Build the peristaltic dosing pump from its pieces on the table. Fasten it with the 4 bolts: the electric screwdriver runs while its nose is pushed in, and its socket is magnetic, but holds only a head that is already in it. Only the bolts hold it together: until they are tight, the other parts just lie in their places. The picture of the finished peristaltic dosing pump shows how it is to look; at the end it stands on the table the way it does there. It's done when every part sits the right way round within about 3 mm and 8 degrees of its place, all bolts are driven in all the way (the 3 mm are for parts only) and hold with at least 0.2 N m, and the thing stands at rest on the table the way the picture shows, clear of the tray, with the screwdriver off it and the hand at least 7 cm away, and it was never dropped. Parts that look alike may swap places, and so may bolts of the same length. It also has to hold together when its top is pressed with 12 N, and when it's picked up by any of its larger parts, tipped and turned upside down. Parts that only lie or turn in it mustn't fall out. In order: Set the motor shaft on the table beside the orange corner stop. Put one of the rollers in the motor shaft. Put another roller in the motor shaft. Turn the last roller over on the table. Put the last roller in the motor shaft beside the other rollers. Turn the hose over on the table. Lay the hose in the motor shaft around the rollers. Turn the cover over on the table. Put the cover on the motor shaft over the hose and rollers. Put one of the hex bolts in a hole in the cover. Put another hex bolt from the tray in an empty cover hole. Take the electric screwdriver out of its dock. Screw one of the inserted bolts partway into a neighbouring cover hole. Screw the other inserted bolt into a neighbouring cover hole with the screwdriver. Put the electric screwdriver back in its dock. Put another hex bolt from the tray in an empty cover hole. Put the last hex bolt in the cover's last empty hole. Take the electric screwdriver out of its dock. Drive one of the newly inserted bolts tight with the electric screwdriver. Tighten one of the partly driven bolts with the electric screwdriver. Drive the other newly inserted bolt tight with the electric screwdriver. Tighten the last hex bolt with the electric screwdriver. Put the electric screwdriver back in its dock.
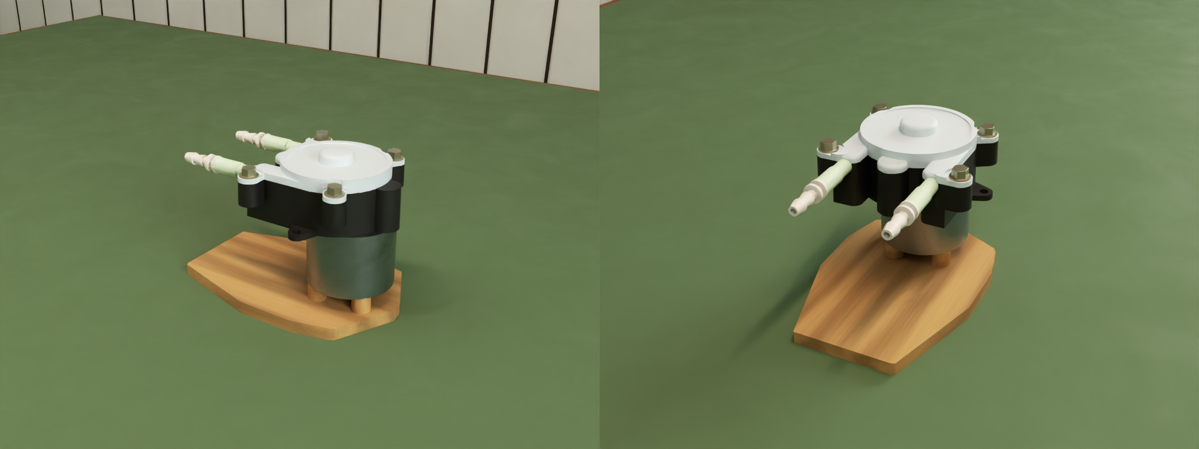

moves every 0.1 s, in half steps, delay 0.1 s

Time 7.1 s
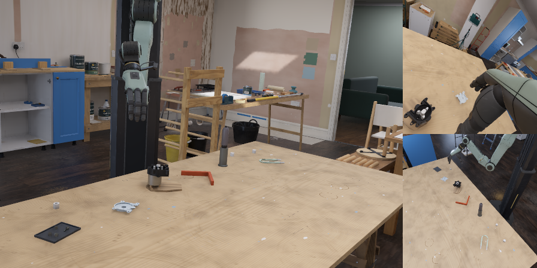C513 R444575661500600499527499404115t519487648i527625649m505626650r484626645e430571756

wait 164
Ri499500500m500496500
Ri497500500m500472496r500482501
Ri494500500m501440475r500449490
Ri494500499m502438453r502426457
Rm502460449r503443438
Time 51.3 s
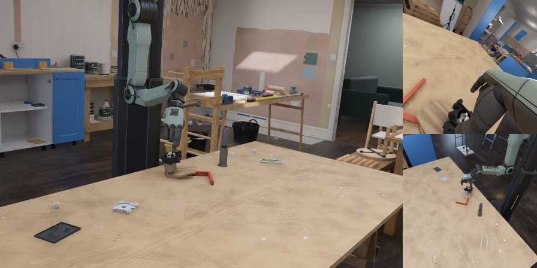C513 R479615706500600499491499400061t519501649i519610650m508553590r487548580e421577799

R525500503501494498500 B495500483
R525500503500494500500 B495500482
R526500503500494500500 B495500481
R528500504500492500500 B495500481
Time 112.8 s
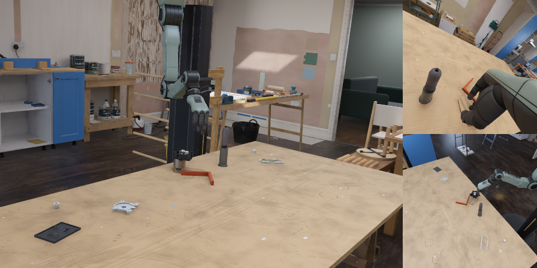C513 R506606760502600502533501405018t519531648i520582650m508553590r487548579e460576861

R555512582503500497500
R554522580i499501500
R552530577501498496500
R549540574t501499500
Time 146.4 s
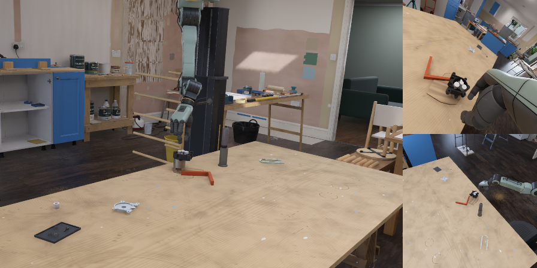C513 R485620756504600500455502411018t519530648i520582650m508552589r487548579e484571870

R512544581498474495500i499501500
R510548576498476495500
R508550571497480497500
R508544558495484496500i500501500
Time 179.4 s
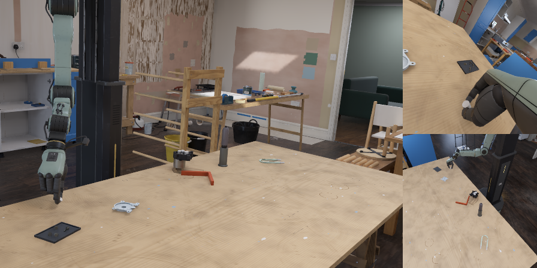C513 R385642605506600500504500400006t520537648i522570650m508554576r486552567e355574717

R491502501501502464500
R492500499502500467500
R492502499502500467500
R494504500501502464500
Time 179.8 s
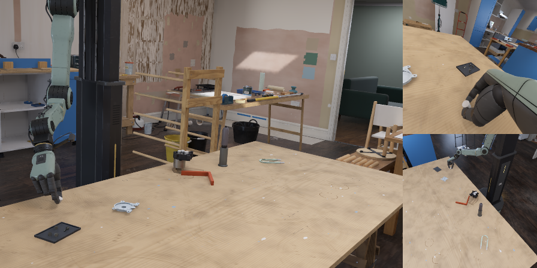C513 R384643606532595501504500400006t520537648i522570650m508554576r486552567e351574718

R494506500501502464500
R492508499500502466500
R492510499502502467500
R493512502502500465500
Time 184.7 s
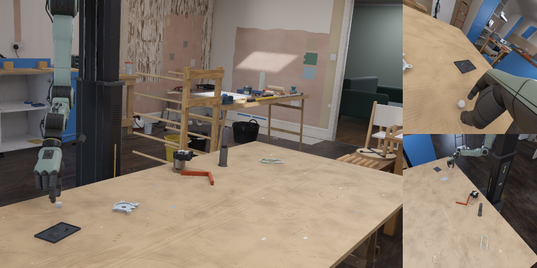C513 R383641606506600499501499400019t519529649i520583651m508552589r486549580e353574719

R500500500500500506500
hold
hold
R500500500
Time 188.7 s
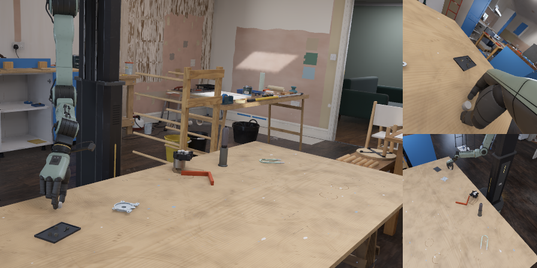C513 R386646605500600499490499400019t519529649i520583651m508552589r486549580e357573716

R500500500
hold
Rt500504500i500495500
Rt501506500i501493500
Rt500506500i501493500
Rt500506500i501493500
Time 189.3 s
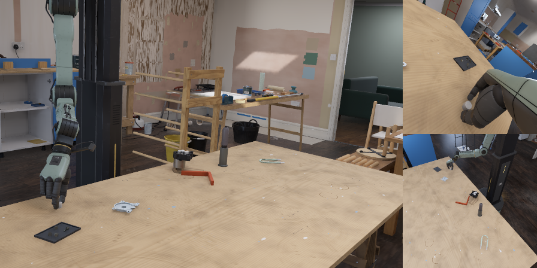C513 R386646605500600499490499401015t519532649i520579651m508552589r486549580e357573716

Rt500505500i501493500
Rt500505500i501493500
Rt500503499i500496499
Rt501509497i501491496m500500498r500500498
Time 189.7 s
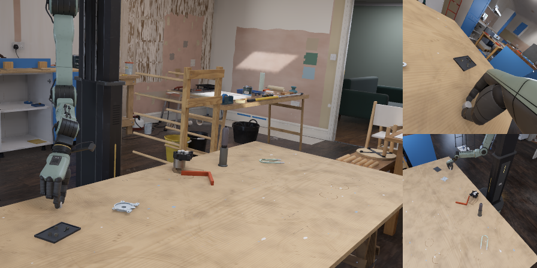C513 R386646605500600499490499401007t519537649i521573651m508552589r486549580e357573716

Rt501514495i502486494m500500496r500500496
Rt502517495i503484495
Rm500500496r500500496
Rm500500496r500500497
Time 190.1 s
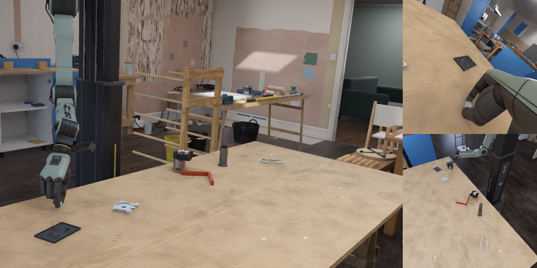C513 R386646605500600499490499401005t519538649i521571650m508552586r486549577e357573716

Rm500500496r500500497
Ri502485494m500500496r500501497
Rm500500496r500501497
Rr500501497
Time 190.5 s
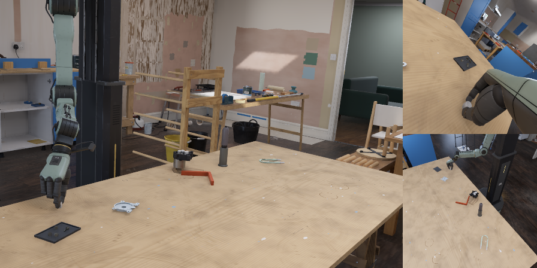C513 R386646605500600499490499401005t519538649i522571651m508552581r486549573e357573716

Ri502485495m500500497r500501497
Rm500501497r500501497
hold
Rm500501498r500501498
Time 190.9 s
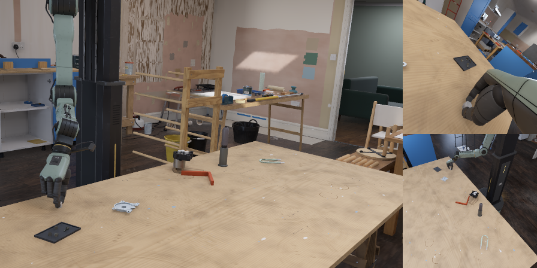C513 R386646605500600499490499401005t519538649i522571650m508553577r486550569e357573716

Rr500501499
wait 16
Rt503515495
hold
hold
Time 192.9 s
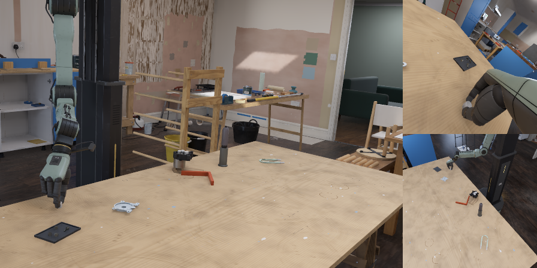C513 R386646605500600499490499401005t520538648i521572650m508554575r486552567e357573716

Rt502515496
hold
hold
hold
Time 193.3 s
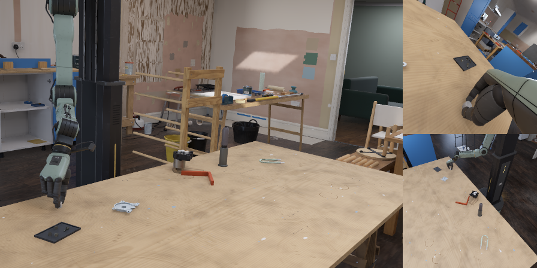C513 R386646605500600499490499401006t520538648i521572650m508554575r486552567e357573716

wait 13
R501486503
R505468508500496500500
R522464527500486500500
R541472549500478500500
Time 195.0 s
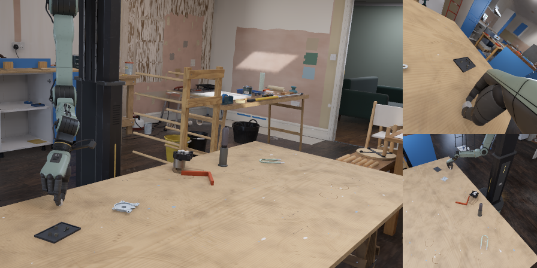C513 R387643606500600499491499400006t520538648i521572650m508554575r486552567e356574717

R552478566502472501500
R557480570500466500500
R558480573500466500500
R560478574502466501500
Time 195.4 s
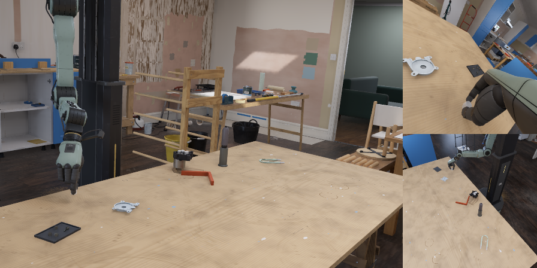C513 R397637619500600498512498401006t520538648i521572650m508554575r486552567e354576727

R560476574503466499500
R560478574503464499500
R561476572501464498500
R561474572501466498500
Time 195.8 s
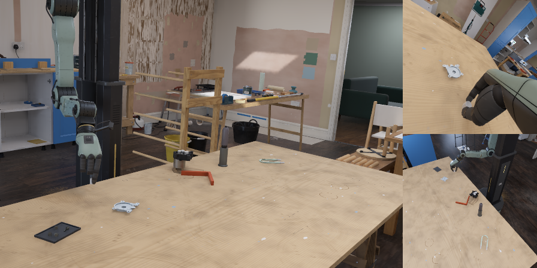C513 R410632635500600499537499407006t520538648i521572650m508554575r486552567e351577736

R561474572503466499500
R563474570503466499500
R562476570503466499500
R559478571503466499500
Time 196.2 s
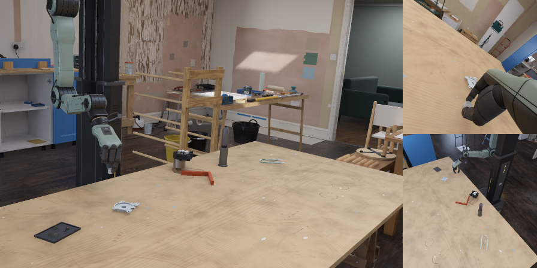C513 R423626651500600498560498420006t520538648i521572650m508554575r486552567e349577740

R558478573503466499500
R558480573503464499500
R561480572503464499500
R561480572503466499500
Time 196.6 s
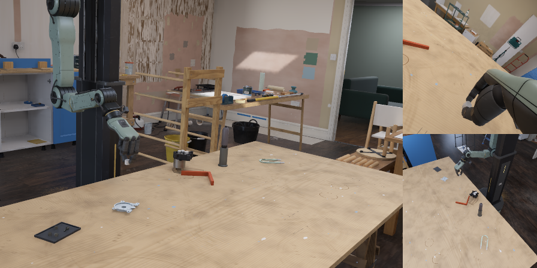C513 R436621666500600498578499438005t520538648i521572650m508554575r486552567e349577741

R561476572503466499500
R560474574503466499500
R559476571503466499500
R556478568503468499500
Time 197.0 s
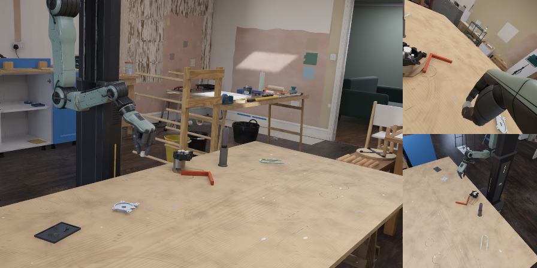C513 R449616682500600499592499460005t520538648i521572650m508554575r486552567e351577739

R549482559503472499500
R538486546503478499500t501515496
R522490527500486500500
hold
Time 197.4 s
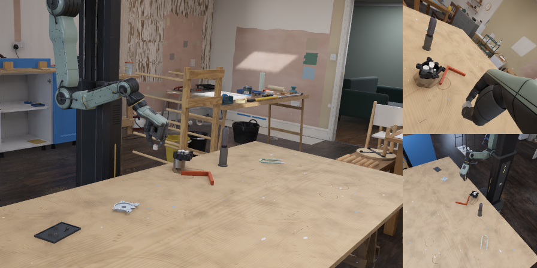C513 R460612695501600499598499480005t520538649i521572650m508554575r486552567e357576737

R502498501
R500500500503500499500
hold
hold
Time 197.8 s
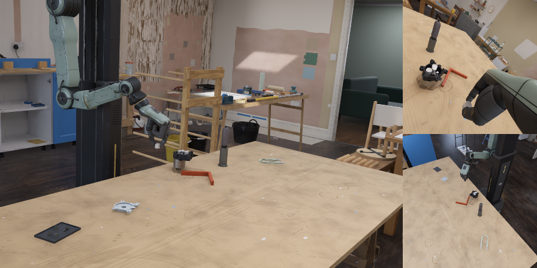C513 R461611696501600499598499482005t519538649i521572650m508554575r486552567e357576737

hold
B495500500
B483500499
R502500501 B470500499
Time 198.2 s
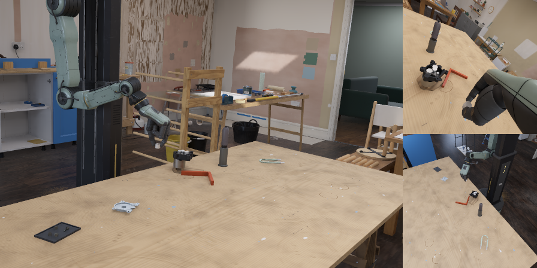C513 R461611697501600500598499482005t519538649i521572650m508554575r486552567e358576737

B459500498
R505500504t502515496 B452500498
B449500497
R499500497500502500500 B450500497
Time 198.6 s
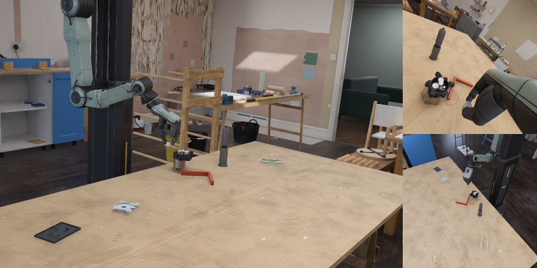C513 R473611711501600500598499482005t519538649i521572650m508554575r486552567e368576750

B455500498
B463500498
B474500499
R498498499 B488500500
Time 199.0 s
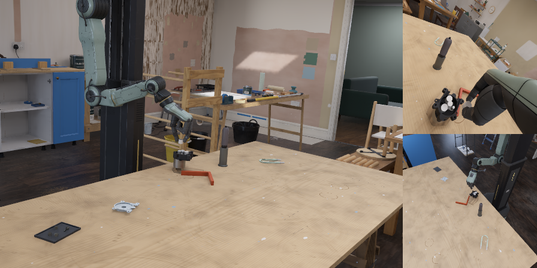C513 R485611725501600500598499480005t519538649i521572650m508554575r486552567e381576765

hold
R497500497501498498500
R498500499
hold
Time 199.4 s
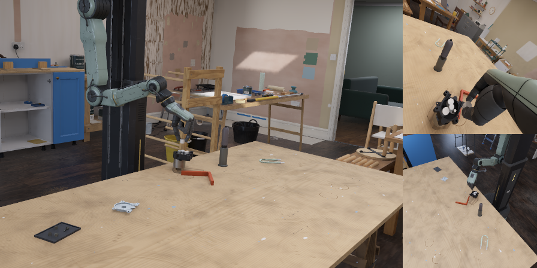C513 R485611726501600500598499481005t519538649i521572650m508554575r486552567e383576768

hold
hold
hold
hold
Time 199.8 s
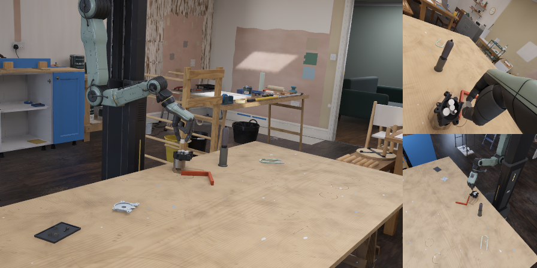C513 R486611726501600500598499481005t519538649i521572650m508554575r486552567e382576768

Rt503515495
hold
R501504503
R501518503
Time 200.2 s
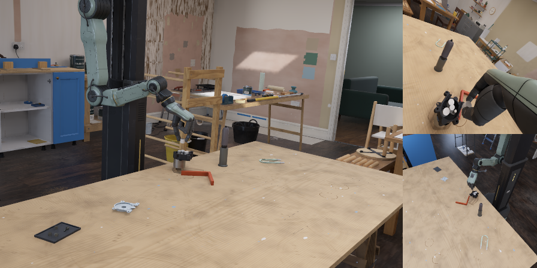C513 R486611726501600500598499481005t520538648i521572650m508554575r486552567e382576768

R500530504500498500500t502515496
R502534505
R502530505499498502500
R501516503
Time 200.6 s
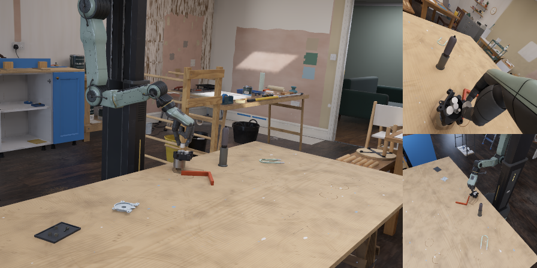C513 R486618727501600500598499482005t520538648i521572650m508554575r486552567e382577768

hold
hold
hold
hold
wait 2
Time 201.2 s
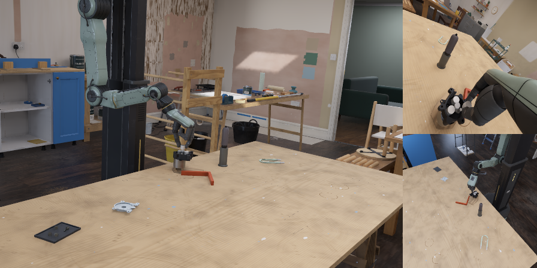C513 R486619727500600499598500483005t520538648i521572650m508554575r486552567e382577768

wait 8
Rt501515496
hold
hold
hold
R497506501
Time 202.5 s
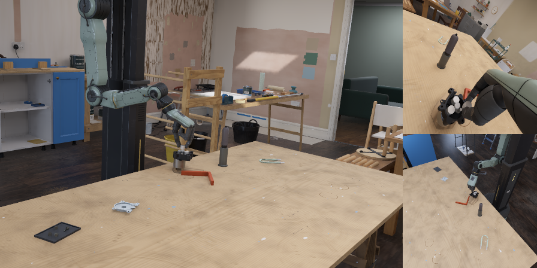C513 R486619727500600499598500483005t519538649i521572650m508554575r486552567e382577768

R494514500501498498500
R494520500
R499518504
R500512506
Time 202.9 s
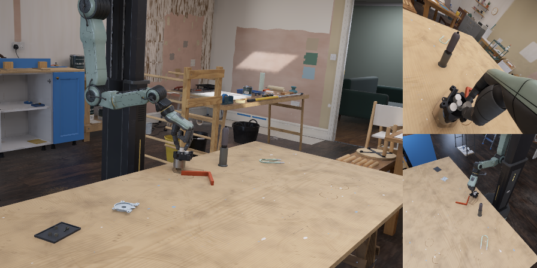C513 R485622727501600500599499484005t519538649i521572650m508554575r486552567e380577769

R501506503t502515496
hold
hold
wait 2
R500502500
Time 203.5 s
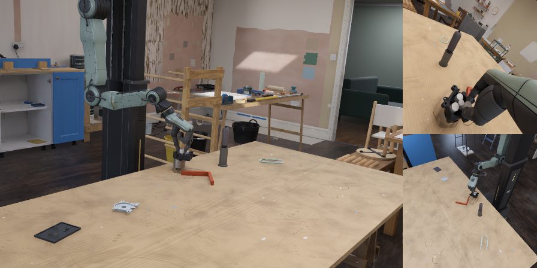C513 R485623728501600500599499484005t519538649i521572650m508554575r486552567e380577769

hold
R500502500
R498504499
hold
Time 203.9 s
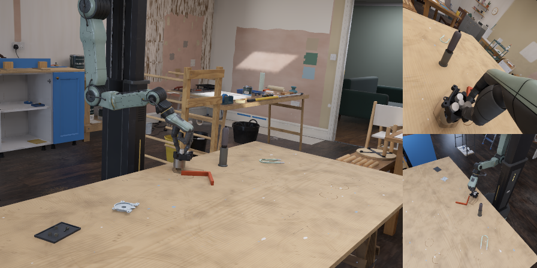C513 R486624728501600500599499484005t519538649i521572650m508554575r486552567e380577769

R500504500
hold
R500500500
hold
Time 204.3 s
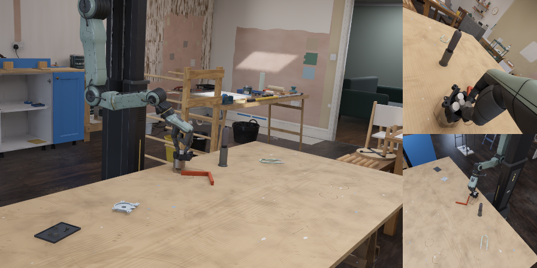C513 R486625728501600500599499484005t520538649i521572650m508554575r486552567e380577769

hold
hold
hold
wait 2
R499500502
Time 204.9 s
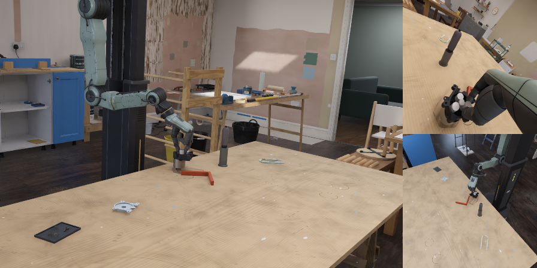C513 R485624728501600500599499484005t520538649i521572650m508554575r486552567e380577769

hold
R499502502
R497502501t503515495
R497502501
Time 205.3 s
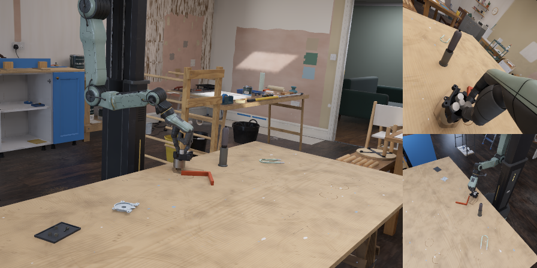C513 R485624728501600500599499484005t519538649i521572650m508554575r486552567e380577769

R496504499
hold
R499502497t502514496
R501502498
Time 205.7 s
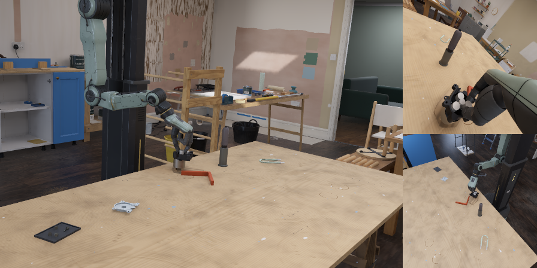C513 R485625728501600500599499484005t520539648i521572650m508554575r486552567e380577770

hold
R502502501
hold
hold
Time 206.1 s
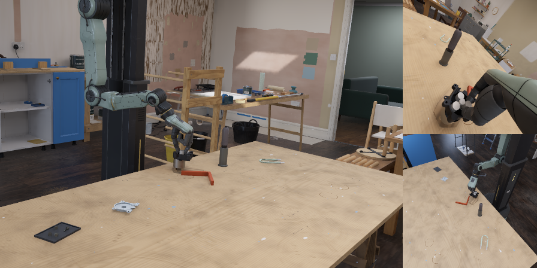C513 R485625728501600500599499484005t520539648i521572650m508554575r486552567e380577769

R501500503
R501502503
R499502502
R497502501
